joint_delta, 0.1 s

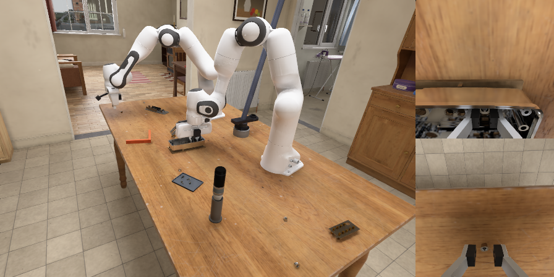R joints -12 39 -13 107 14 35 -32, 637 -623 55, 0 0 -100, -3 -100 0, 23. L joints 53 21 -2 146 3 13 -45, 342 16 36, 0 0 -100, -100 5 0, 12. Camera 879 1028 630, -47 -76 -45, -87 50 6

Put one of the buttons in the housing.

L503505498498498495503488
